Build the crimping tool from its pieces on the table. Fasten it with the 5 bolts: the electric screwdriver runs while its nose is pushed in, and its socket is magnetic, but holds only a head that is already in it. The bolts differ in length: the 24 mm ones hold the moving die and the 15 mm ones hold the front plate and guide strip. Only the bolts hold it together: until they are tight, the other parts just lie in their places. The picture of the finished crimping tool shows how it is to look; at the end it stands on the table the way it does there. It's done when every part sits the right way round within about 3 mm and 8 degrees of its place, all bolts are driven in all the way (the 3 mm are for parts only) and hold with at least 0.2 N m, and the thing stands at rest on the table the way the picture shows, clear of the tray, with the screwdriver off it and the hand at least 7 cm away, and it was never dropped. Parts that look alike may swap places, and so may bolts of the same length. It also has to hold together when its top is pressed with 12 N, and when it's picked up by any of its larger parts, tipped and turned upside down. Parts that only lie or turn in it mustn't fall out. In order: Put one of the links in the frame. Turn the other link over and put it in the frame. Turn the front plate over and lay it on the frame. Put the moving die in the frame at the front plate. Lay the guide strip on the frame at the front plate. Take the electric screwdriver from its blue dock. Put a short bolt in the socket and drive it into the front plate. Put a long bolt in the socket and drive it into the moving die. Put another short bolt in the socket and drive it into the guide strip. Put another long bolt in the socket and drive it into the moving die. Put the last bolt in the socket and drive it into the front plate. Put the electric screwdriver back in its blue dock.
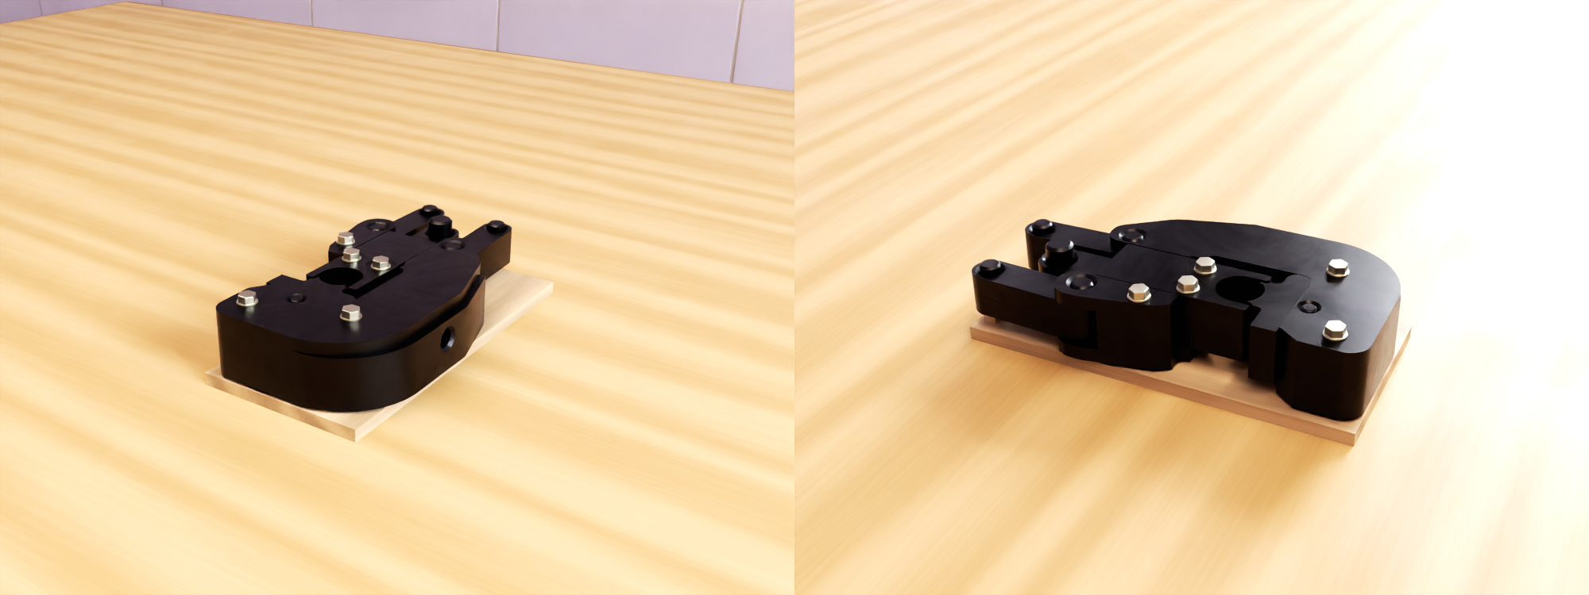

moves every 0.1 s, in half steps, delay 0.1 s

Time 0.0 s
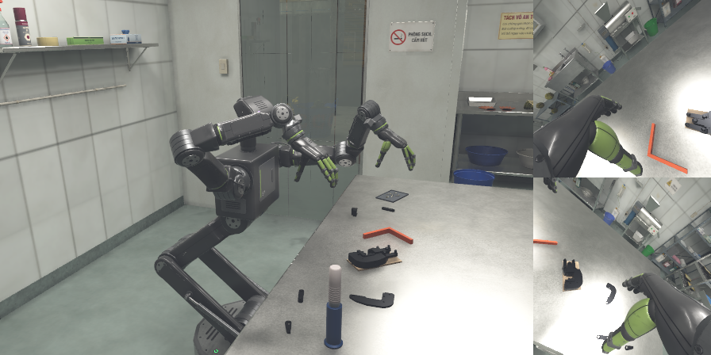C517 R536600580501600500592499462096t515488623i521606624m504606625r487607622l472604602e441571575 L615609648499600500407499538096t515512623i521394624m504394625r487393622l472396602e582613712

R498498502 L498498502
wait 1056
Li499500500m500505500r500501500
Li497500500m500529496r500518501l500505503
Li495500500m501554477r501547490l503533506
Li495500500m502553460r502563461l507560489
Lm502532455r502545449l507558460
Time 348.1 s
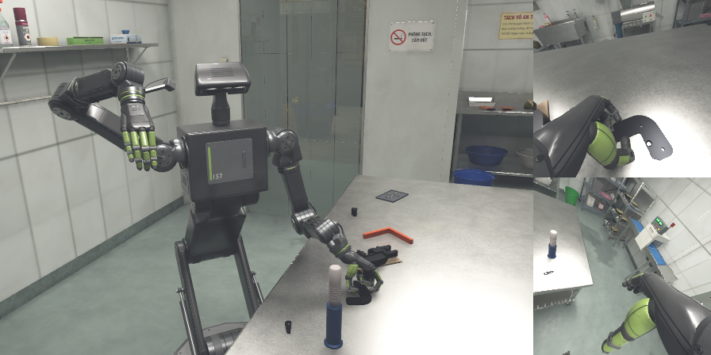C517 R426565522500600499539499408096t515488623i521606624m504606625r487607622l472604602e355536585 L572684554499590456400500501017t518476607i517433608m507456564r490458557l479460552e525663646

Lm500499499r500499499
Lm500499499r500499499
Ll500499500
hold
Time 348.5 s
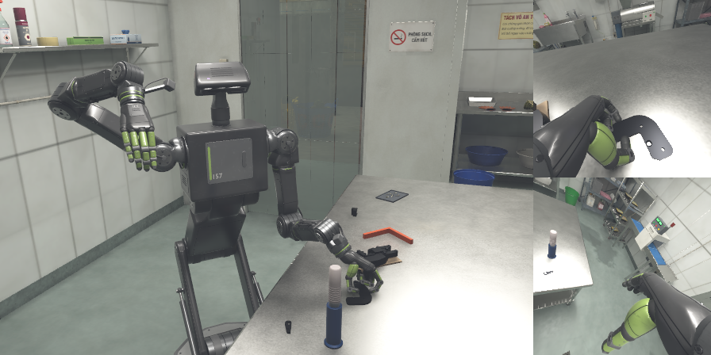C517 R426565522501600499539499408096t515488623i521606624m504606625r487607622l472604602e355536585 L572684554500590456400500501017t518476607i517432608m507455563r490457556l479459551e520663644

hold
hold
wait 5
L498502502e511500504
L498488502e528498506
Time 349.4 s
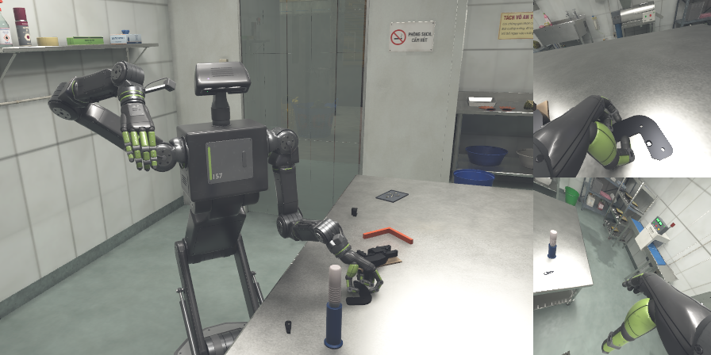C517 R426565522500600499539499408096t515488623i521606624m504606625r487607622l472604602e355536585 L572684554500590457400500501017t518476607i517432608m507455562r490457556l479458551e520663644

L498462502e546494504
L500436502e561490499
L505428511498508500500e572486509
L511434522498520502500
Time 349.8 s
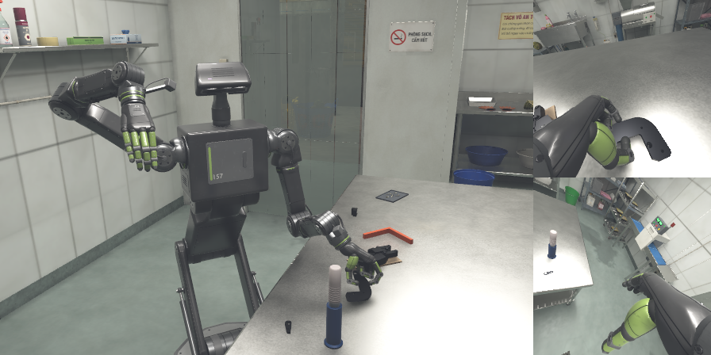C517 R426566522500600499539499408096t515488623i521606624m504606625r487607622l472604602e355536585 L571675554499590457400500501017t518476608i517433608m507455562r490457556l479458551e529662645

L515456531497526505500
L518480537497530505500
L519492539497532503500
L519492539495532503500
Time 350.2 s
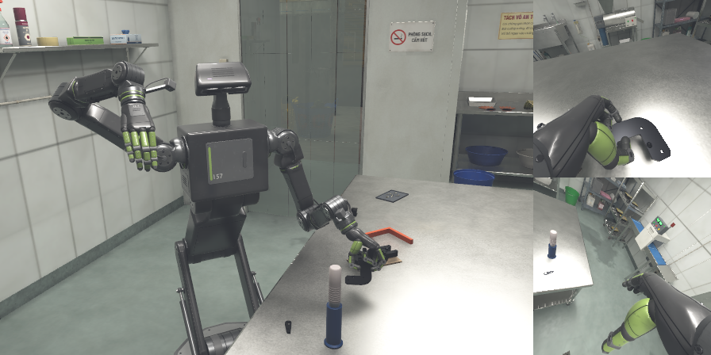C517 R426565522500600499539499408096t515488623i521606624m504606625r487607622l472604602e355536585 L574668562487589457403498524017t517476608i517433608m507455562r490457556l479458551e541659656

L519494539495530505500e538476567
L517494537497530505500
L517494537497530503500
L517494537495530503500
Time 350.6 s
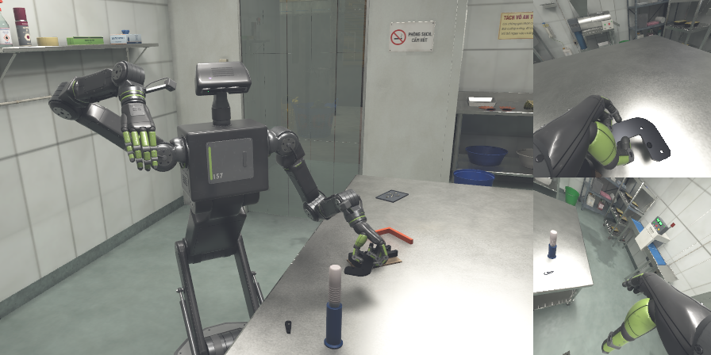C517 R427565522500600499539499408096t515488623i521606624m504606625r487607622l472604602e355536585 L577667570475588459411496546017t517476608i517433608m507455562r490457556l479458551e549654670

L516494535495530505500
L516494533497532505500
L516494533497532503500
L516496535497530503500
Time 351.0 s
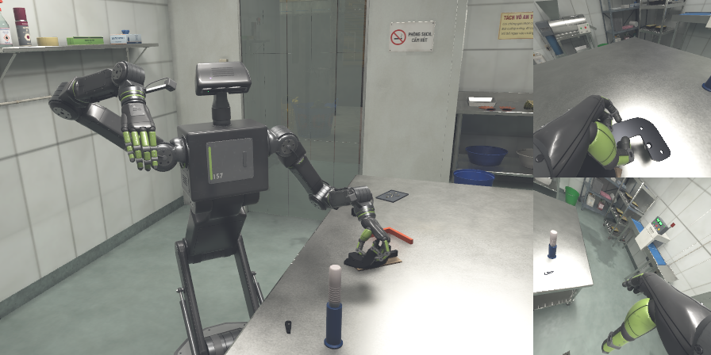C517 R427565522500600499539499408096t515488623i521606624m504606625r487607622l472604602e355536585 L580666578464586464425496566017t517476608i517433608m507455562r490457556l479458551e555646680

L516496535497530505500t501492495
L516494535497530505500
L516494533495530505500
L514494534495530505500
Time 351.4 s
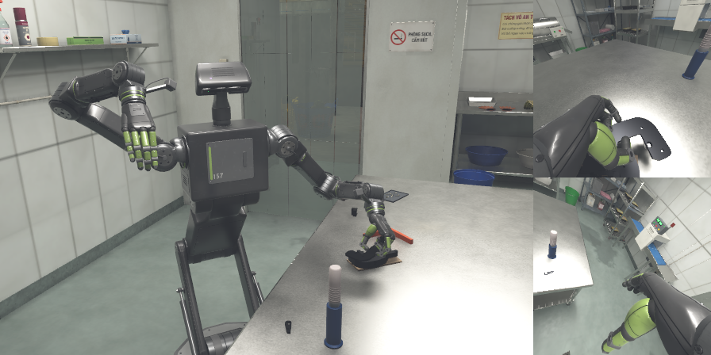C517 R427565522500600499539499408096t515488623i521606624m504606625r487607622l472604602e355536585 L583665585454584471441496581017t518476607i517433608m507455562r490457556l479458551e560640687

L514494534497532503500
L514494534497532503500t499492496i502510496
L511502532497528505500
L511510530497526505500
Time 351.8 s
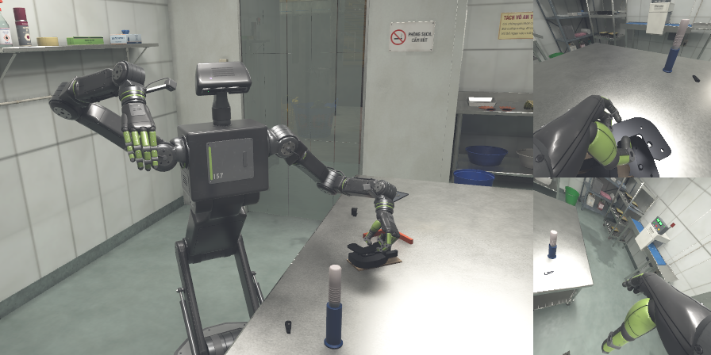C517 R427565522500600499539499408096t515488623i521606624m504606625r487607622l472604602e355536585 L586665592447582479459497591017t518476607i517433608m507455562r490457556l479458551e562636688

L509518521498518502500
L507526511500510500500
L501520504
hold
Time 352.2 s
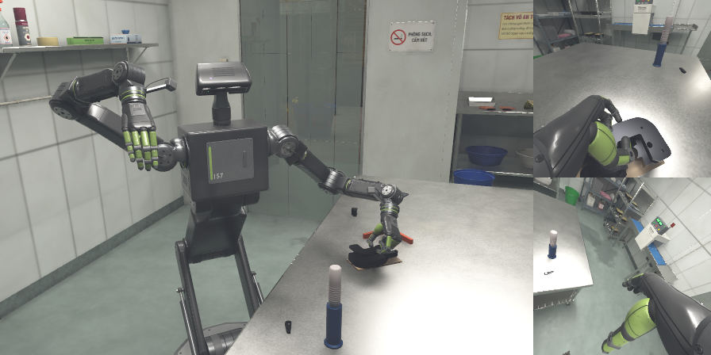C517 R427565522500600499539499408096t515488623i521606624m504606625r487607622l472604602e355536585 L587670597444581484470498595017t518476608i518433608m507455562r490457556l479458551e563636687

hold
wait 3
Lt500492495
hold
hold
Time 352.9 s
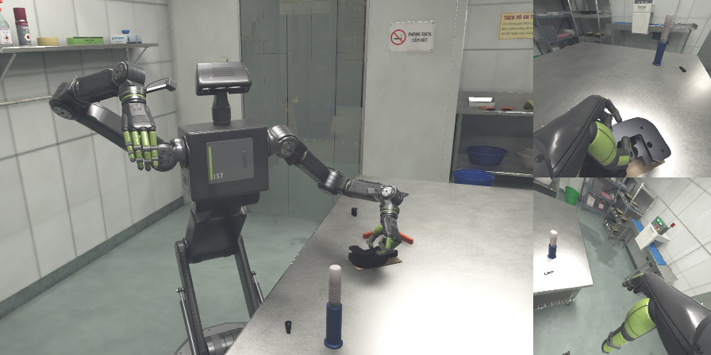C517 R427565522500600499539499408096t515488623i521606624m504606625r487607622l472604602e355536585 L587670596444581484470497595017t518476608i518433608m507455562r490457556l479458551e563636687

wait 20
Lt500491495
hold
hold
hold
hold
hold
hold
hold
hold
hold
Li501510497
hold
hold
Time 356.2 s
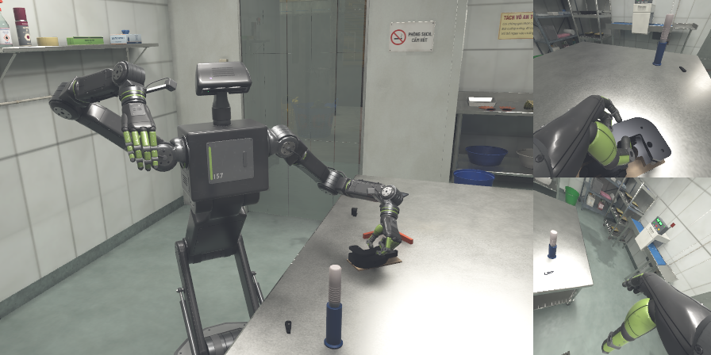C517 R427565522500600499539499408096t515488623i521606624m504606625r487607622l472604602e355536585 L587670596444581484470497595017t518476608i517433609m507455562r490457556l479458551e563636687

hold
Li502510495
hold
hold
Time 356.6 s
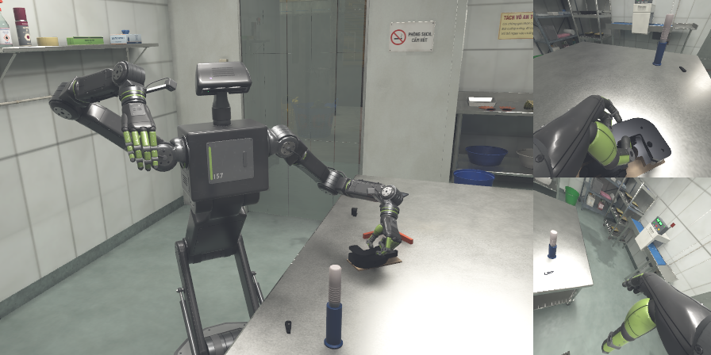C517 R427565522500600499539499408096t515488623i521606624m504606625r487607622l472604602e355536585 L587670596444581484470497595017t518476607i517433609m507455562r490457556l479458551e563636687

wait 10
L500498498
L497504497498500502500
L497508497498502502500
L497510497
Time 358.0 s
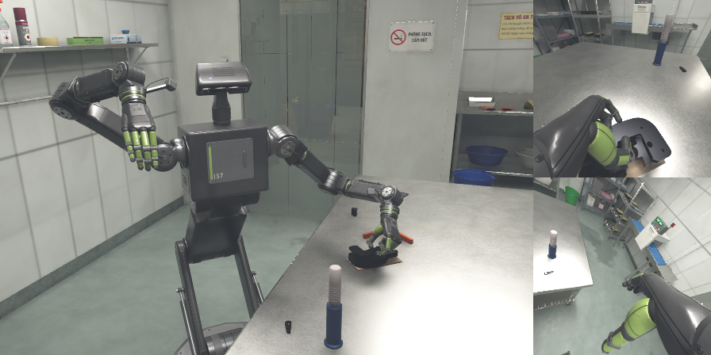C517 R427565522500600499539499408096t515488623i521606624m504606625r487607622l472604602e355536585 L587671596443581484470498595017t518476607i517433609m507455562r490457556l479458551e563637686

L497508497
hold
hold
hold
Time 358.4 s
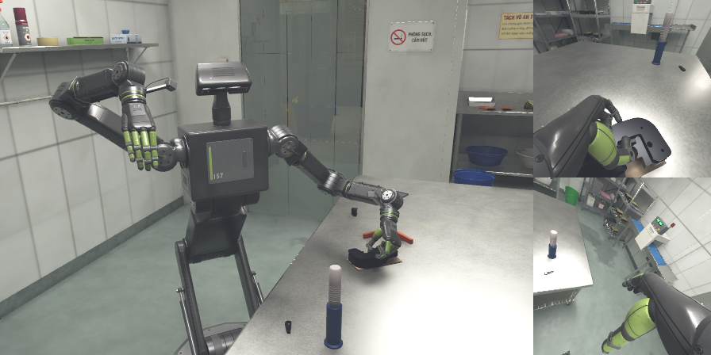C517 R427565522500600499539499408096t515488623i521606624m504606625r487607622l472604602e355536585 L587673596443581484471498596017t518476607i517433609m507455562r490457556l479458551e562638686

hold
hold
hold
hold
hold
Lt499492495
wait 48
L502498502
L503498503
hold
L500500500
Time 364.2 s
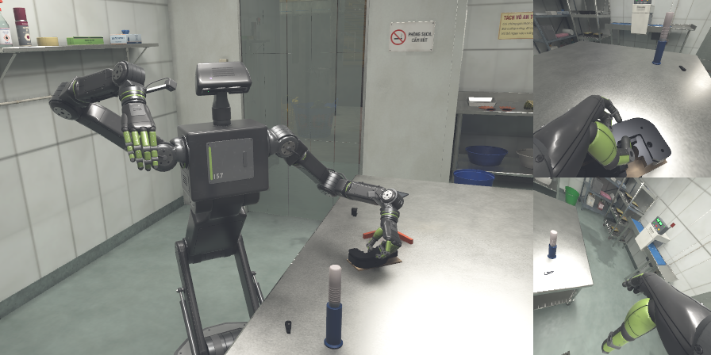C517 R427565522500600499539499408096t515488623i521606624m504606625r487607622l472604602e355536585 L587673596443581484471498596017t518476607i517433609m507455562r490457556l479458551e562638686

hold
L498502498
hold
L500500500
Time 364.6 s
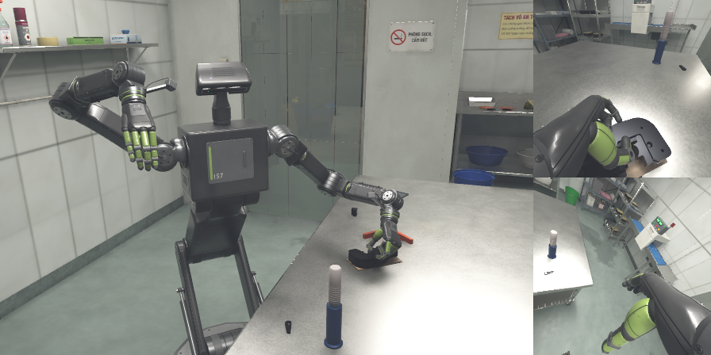C517 R427565522500600499539499408096t515488623i521606624m504606625r487607622l472604602e355536585 L587674596443581484471498596017t518476607i517433609m507455562r490457556l479458551e562638686

L500500502
L500502500
L500502500
hold
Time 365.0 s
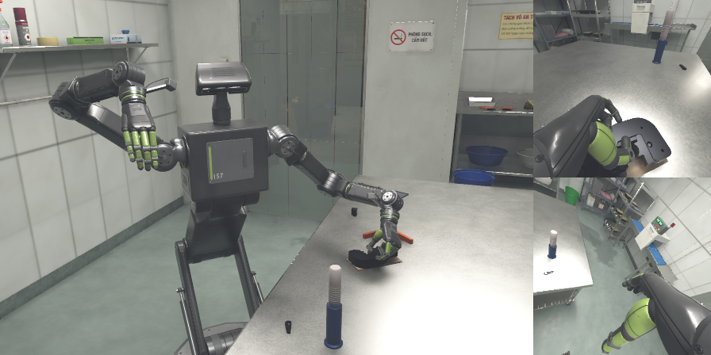C517 R427565522500600499539499408096t515488623i521606624m504606625r487607622l472604602e355536585 L587675596443581484471498596017t518476607i517433609m507455562r490457556l479458551e562638686

L500500500
L500502500
L500502500
L500502500i502511495
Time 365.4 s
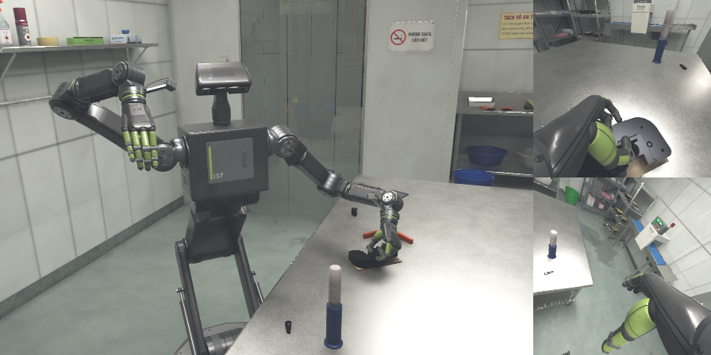C517 R426565522500600499539499408096t515488623i521606624m504606625r487607622l472604602e355536585 L587675596443581484471498596017t519476607i517433609m507455562r490457556l479458551e562638685

L500498500
hold
hold
Lt498492496
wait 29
Li502511494
hold
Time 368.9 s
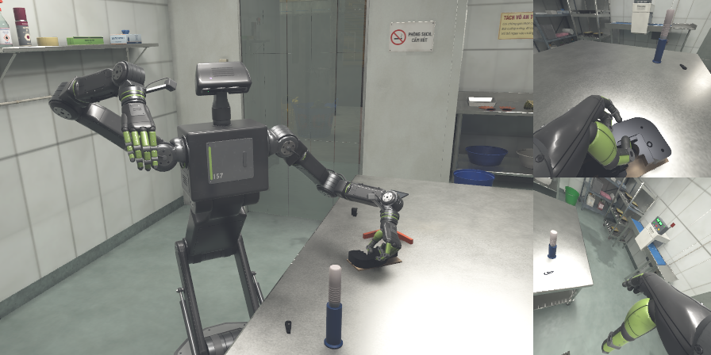C517 R427565522500600499539499408096t515488623i521606624m504606625r487607622l472604602e355536585 L587675596443581484470498596017t518476607i517433609m507455562r490457556l479458551e562638686

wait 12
Lt499492496
hold
hold
hold
hold
hold
hold
hold
hold
hold
Lt499496498i500506498
Lt501500500i500501500
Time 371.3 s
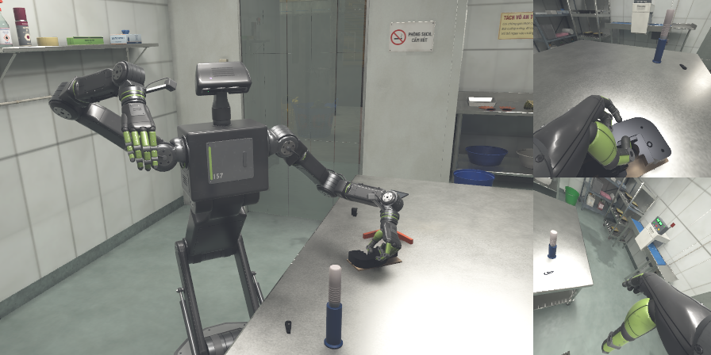C517 R427565522500600499539499408096t515488623i521606624m504606625r487607622l472604602e355536585 L587675596443581484471498596017t518476607i518433609m507455562r490457556l479458551e562638685

Lt500502500i500498500
Lt500505500i500495500
Lt499505500
Lt499502499i500496499m500501505r500502504l500502503
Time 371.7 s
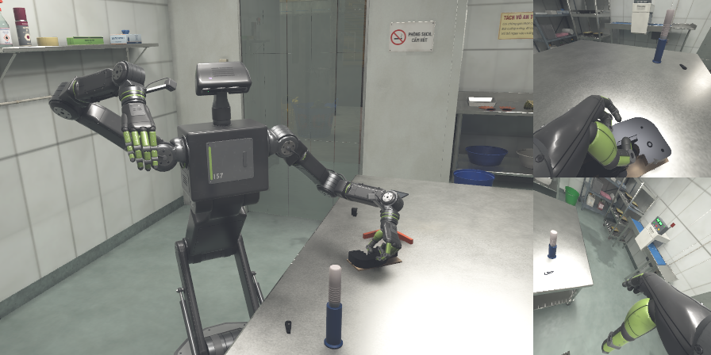C517 R427565522500600499539499408096t515488623i521606624m504606625r487607622l472604602e355536585 L587675596443581484471498596023t518480607i517429609m507455562r490457556l479458551e562638685

Lt499499499i500498499m500501506r500501505l500503505
Lm500500506r500501505l500502505
Lt499499500i499500500m500500506r500501506l500501505
Lm500500505
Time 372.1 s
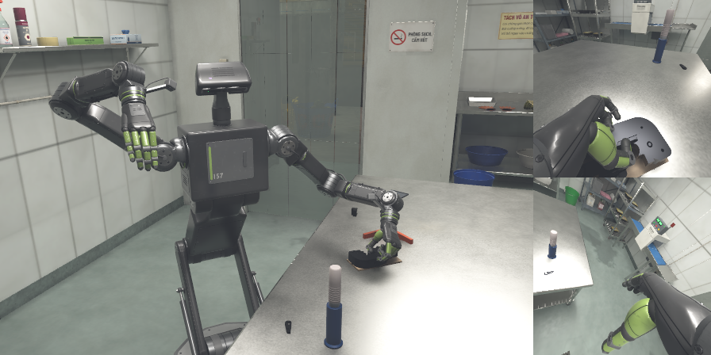C517 R427565522500600499539499408096t515488623i521606624m504606625r487607622l472604602e355536585 L587675596443581484471498596023t517479606i517427608m507456570r490459562l479461557e562638685

L498496498m500501504r500501504l500500503
L498488500
L498478500
L500468500m500500501
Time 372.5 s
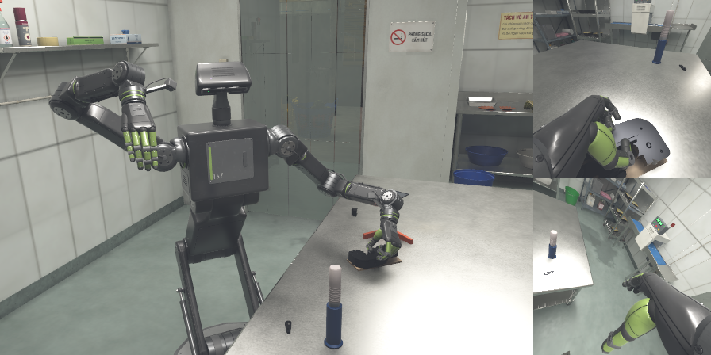C517 R427565522500600499539499408096t515488623i521606624m504606625r487607622l472604602e355536585 L587673596443581484471498596022t517479607i516427608m507457573r490460566l479461559e562638686

L500466500
L500468500
L498476500
hold
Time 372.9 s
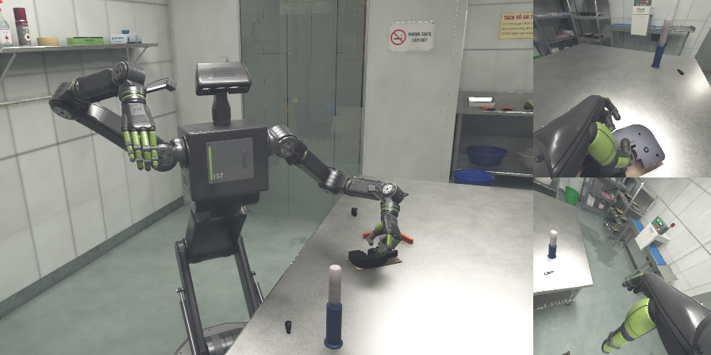C517 R427565522500600499539499408096t515488623i521606624m504606625r487607622l472604602e355536585 L587667596443581484471498596022t517479607i516427608m507457574r490460566l479461559e564636687

L500496500
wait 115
Lt500499500i500502500
L500496498t500498499i500502499
L500490498t500495499i501505498m500500498r500500499l500500499
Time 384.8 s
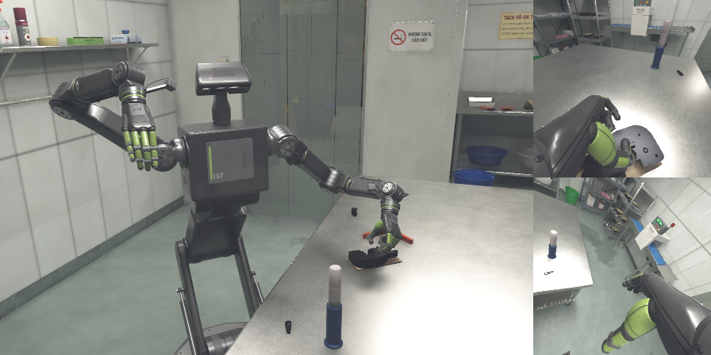C517 R427565522500600499539499408096t515488623i521606624m504606625r487607622l472604602e355536585 L587666596443581484471498596021t517479607i517428608m507457574r490460566l479461559e564635687

L498490500t500491498i501508497m500500497r500500497l500500497
Lt501491498i502508497m500500497l501500497
L500498500t501492498i501506498m500500497r500500497
Lt501495499i501505500m500500497r500500497l501499498
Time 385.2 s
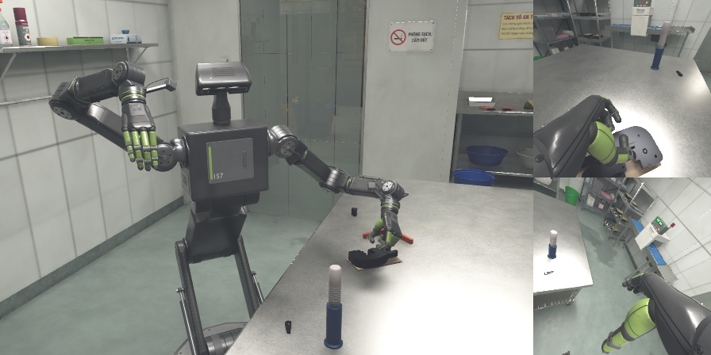C517 R427565522500600499539499408096t515488623i521606624m504606625r487607622l472604602e355536585 L587665596443581484471498596008t517470604i518436605m507457571r490460563l479461557e564635687

Lt500505502i499495503m500500504r500500502l500500502
Lr500499503l500500504
B499500502
Lr500500502l500500502 B493499511
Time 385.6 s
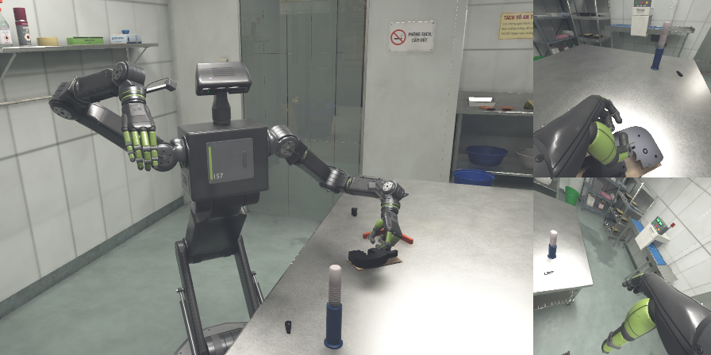C517 R427565522500600499539499408096t515488623i521606624m504606625r487607622l472604602e355536585 L587665596443581484471498596012t517472606i518433607m507457574r490459564l479461559e564635687

B484497527
Lt500501500 B475494543
B468492556
B463491564
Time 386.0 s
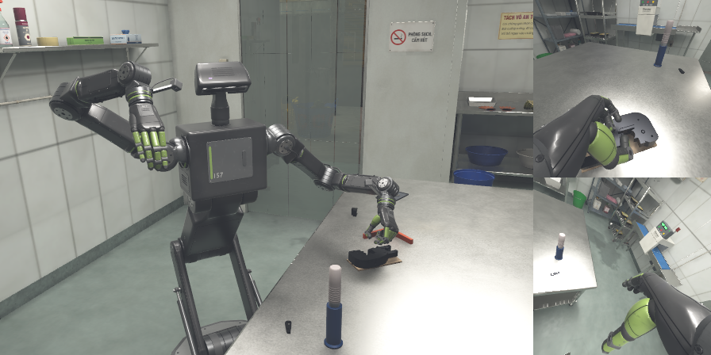C517 R433566524500600499545499411096t515488623i521606624m504606625r487607622l472604602e355536583 L587665610444581481464497593014t517474606i518432607m507457575r490460566l479461560e557635700

B461491568
B461491568
B464491563
B470492553
